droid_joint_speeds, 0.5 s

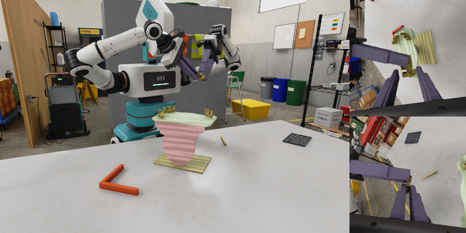R joints 117 43 -84 97 -46 67 42, 440 -20 323, 6 74 -67, 31 -65 -70, 9. L joints 111 38 -71 100 -70 72 -84, 464 6 329, 30 -64 -71, -30 64 -71, 43. Torso joints 206. Base. Camera 1147 -659 409, -77 58 -27, 60 80 0

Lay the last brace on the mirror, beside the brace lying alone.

[-0.09, -0.12, 0.03, -0.33, -0.06, 0.30, -0.55, 1.00, 0.13, 0.16, -0.04, 0.22, -0.12, 0.05, 0.46, 0.74, 0.000, 0.000, 0.000, 0.000]
